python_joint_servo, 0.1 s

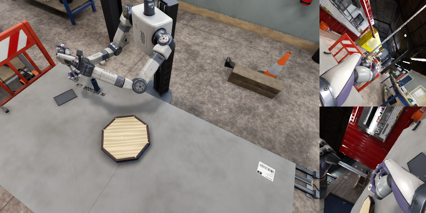R joints 27 9 -19 80 106 -29 14, 663 -5 185, 9 97 21, 100 -9 1, 0, tips 18 39 106, 20 51 108, 6 45 62, -10 42 56, -22 42 51. L joints 58 16 -38 81 103 -35 38, 642 -72 394, -24 -97 6, -96 23 -14, 0, tips 36 -63 103, 20 -36 71, 6 -34 71, -9 -30 66, -21 -28 66. Torso joints 631. Base. Camera 703 923 1048, -36 -40 -84, -79 61 5
right.servo_j([0.467, 0.156, -0.338, 1.388, 1.848, -0.507, 0.240])
right.gripper.move(0.000)
right.move_thumb(0.018, 0.039, 0.106)
right.move_index(0.020, 0.051, 0.108)
right.move_middle(0.006, 0.045, 0.062)
right.move_ring(-0.010, 0.042, 0.056)
right.move_little(-0.022, 0.042, 0.051)
left.servo_j([1.006, 0.273, -0.659, 1.414, 1.802, -0.606, 0.666])
left.gripper.move(0.000)
left.move_thumb(0.036, -0.063, 0.103)
left.move_index(0.020, -0.036, 0.071)
left.move_middle(0.006, -0.034, 0.071)
left.move_ring(-0.009, -0.030, 0.066)
left.move_little(-0.021, -0.028, 0.066)
torso.move(0.631)
base.move(0.000, 0.000, 0.000)

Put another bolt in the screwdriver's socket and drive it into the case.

right.servo_j([0.466, 0.155, -0.337, 1.388, 1.849, -0.509, 0.239])
right.move_thumb(0.018, 0.043, 0.104)
right.move_index(0.020, 0.047, 0.106)
right.move_ring(-0.010, 0.043, 0.056)
right.move_little(-0.021, 0.042, 0.051)
left.servo_j([1.003, 0.281, -0.673, 1.424, 1.793, -0.582, 0.676])
left.move_thumb(0.034, -0.066, 0.101)
left.move_index(0.021, -0.044, 0.055)
left.move_middle(0.005, -0.045, 0.056)
left.move_ring(-0.011, -0.041, 0.056)
left.move_little(-0.023, -0.041, 0.047)
